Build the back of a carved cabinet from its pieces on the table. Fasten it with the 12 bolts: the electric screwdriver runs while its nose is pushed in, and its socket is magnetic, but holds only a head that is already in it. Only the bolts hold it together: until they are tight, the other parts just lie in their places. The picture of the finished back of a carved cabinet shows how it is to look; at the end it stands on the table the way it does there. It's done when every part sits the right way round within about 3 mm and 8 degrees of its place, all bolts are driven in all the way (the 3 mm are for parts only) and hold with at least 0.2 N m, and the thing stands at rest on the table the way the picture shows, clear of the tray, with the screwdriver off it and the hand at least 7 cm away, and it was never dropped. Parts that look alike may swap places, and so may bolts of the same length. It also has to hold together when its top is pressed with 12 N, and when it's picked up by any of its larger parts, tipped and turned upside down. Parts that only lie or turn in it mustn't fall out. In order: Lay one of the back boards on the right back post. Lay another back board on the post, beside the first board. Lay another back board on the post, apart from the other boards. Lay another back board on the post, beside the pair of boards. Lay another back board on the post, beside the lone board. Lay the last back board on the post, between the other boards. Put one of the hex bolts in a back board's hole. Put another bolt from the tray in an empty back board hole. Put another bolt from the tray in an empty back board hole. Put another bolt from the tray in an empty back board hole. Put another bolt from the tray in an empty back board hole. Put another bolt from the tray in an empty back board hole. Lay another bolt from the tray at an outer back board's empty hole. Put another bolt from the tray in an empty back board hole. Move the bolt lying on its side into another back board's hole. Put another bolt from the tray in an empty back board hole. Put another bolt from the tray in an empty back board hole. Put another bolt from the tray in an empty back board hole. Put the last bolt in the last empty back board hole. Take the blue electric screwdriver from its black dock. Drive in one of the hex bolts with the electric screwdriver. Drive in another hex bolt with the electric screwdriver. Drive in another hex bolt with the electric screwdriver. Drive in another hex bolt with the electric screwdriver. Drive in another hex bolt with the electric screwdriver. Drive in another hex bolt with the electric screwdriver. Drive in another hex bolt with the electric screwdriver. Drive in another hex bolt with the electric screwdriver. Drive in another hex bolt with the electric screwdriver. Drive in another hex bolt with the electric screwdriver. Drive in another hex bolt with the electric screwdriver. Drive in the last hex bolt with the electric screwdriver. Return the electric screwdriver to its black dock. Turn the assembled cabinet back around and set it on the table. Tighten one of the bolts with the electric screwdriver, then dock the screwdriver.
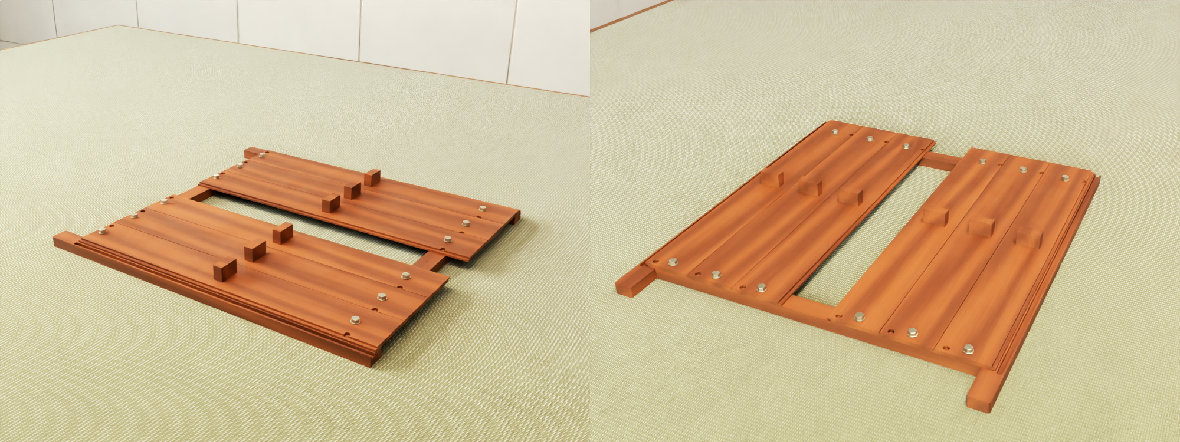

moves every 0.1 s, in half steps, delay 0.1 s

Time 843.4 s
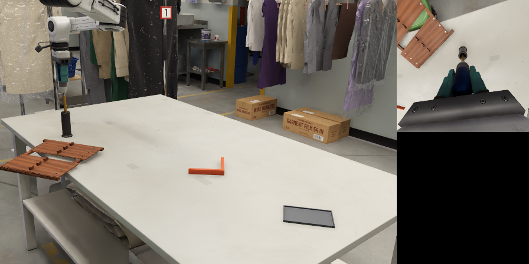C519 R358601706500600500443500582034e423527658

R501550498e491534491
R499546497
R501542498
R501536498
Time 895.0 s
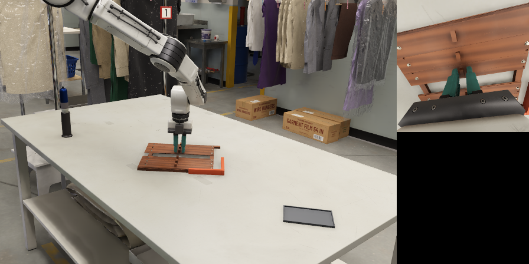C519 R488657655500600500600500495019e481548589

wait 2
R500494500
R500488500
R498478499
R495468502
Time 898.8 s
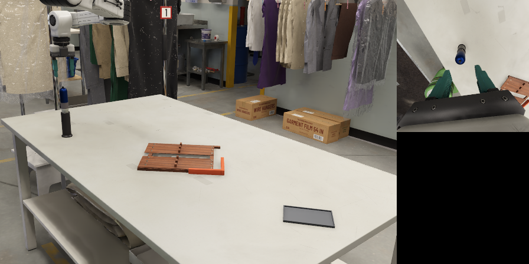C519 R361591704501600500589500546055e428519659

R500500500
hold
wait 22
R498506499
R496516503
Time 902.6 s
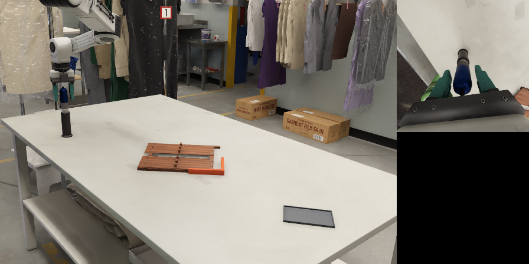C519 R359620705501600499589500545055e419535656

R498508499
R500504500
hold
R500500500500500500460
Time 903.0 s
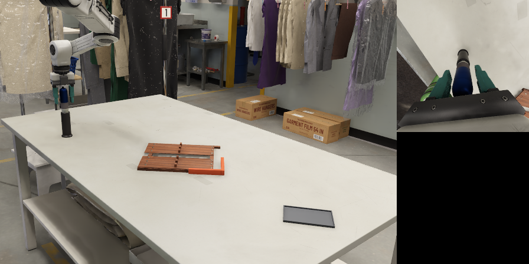C519 R359622705501600500589500545055e419535656

R500500500500500500460
R498498499500500500460
R500498500
R500500500500500500460
R500500500500500500460
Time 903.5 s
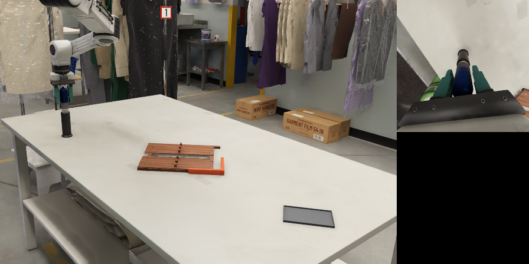C519 R359622705501600500589500545035e419535656

hold
hold
hold
hold
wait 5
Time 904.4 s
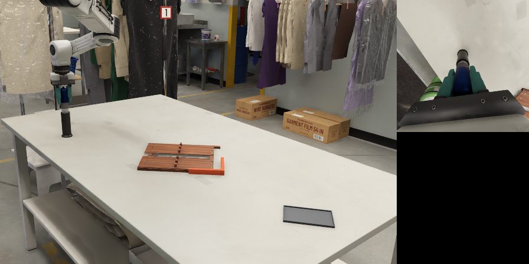C519 R359622705501600500589499545034e418535656

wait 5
R498496499
R500492500
R500482500
R500472500
R500454500
R500438500
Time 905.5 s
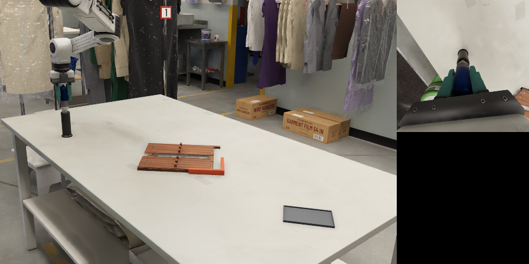C519 R359618705501600499589500545034e420533657

R502426501
R501422498
R502420496
R508420493500498500500
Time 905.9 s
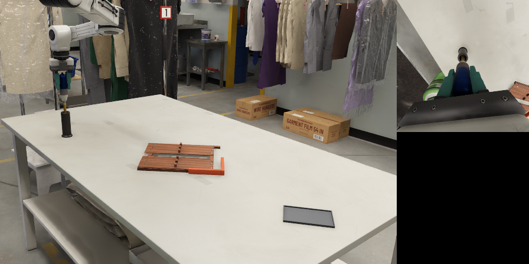C519 R359604705501600500589500545034e424526658

R520428483500494500500
R534442470500490500500
R550462456500484500500
R563476443498480499500e582496468
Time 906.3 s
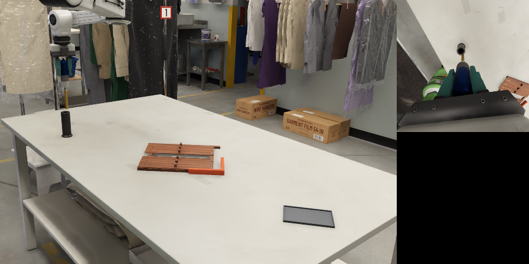C519 R364588701501600500586499550034e436517657

R575488433497478501500
R581498431497476501500
R582502432500476500500
R580504433500476500500
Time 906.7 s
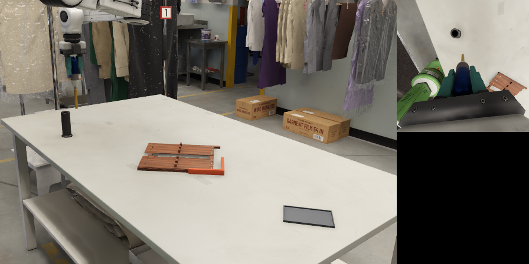C519 R381586687500600500577500564034e455518647

R580508433498476499500
R582510434498476499500
R581510436500476500500
R579512435500476500500
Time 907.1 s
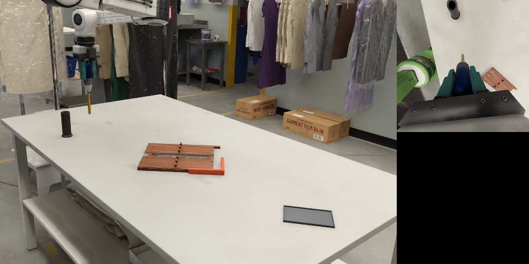C519 R396588674500600500566500575034e468517636

R578512432498476499500
R578512432498478499500
R579512431498478499500
R580516429500476500500e553490397
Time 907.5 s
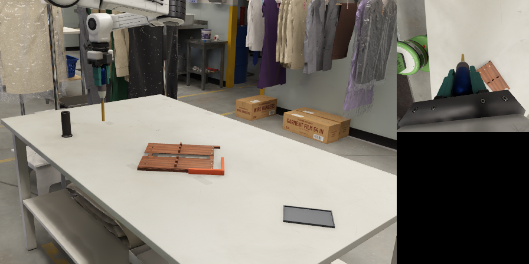C519 R413591660500600500551500586034e482515619

R579518431500476500500
R575520433497478501500
R574520435498478499500
R575522433500478500500
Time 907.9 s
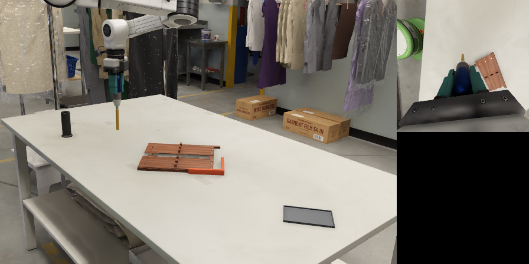C519 R432596643500600500534500594034e494510592

R575528433500478500500
R572534436500478500500
R566540442500478500500
R562546446498480499500
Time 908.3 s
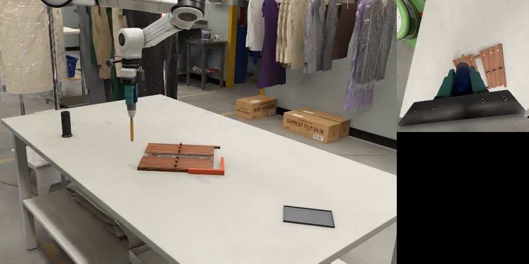C519 R446602631500600500519500598034e496507576

R554548456498484499500
R543546464500488500500
R528534476
R514522489500496500500
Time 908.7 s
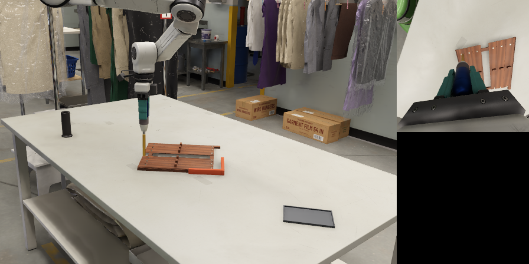C519 R458614620500600500506500600034e496508563

R505510498
hold
hold
hold
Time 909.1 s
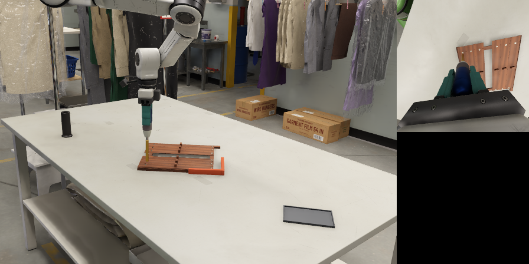C519 R460616620500600500505500600034e496509563

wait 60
R497498501
hold
R496502500
R494504499
R494504499
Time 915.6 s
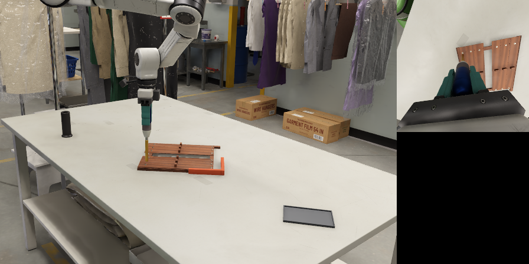C519 R459617620499600500505500600034e496510564

R496504500
R497506501
R499506502
R500506500
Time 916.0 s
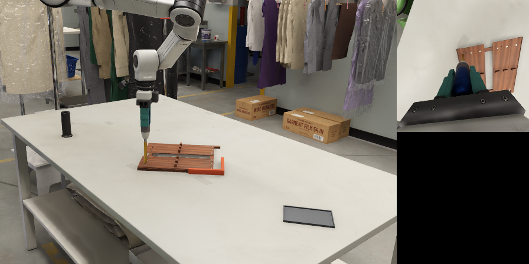C519 R458618620500600500505500600034e496511564

R500506500
R500504500
R499504502
R500506500
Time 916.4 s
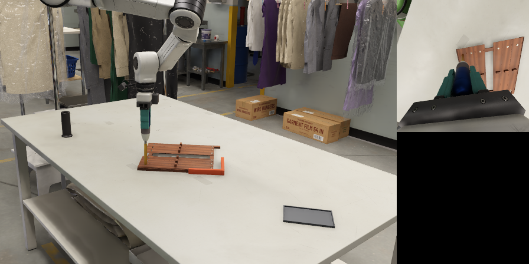C519 R458619620500600500505500600034e496512564

R500506500
R500506500
hold
hold
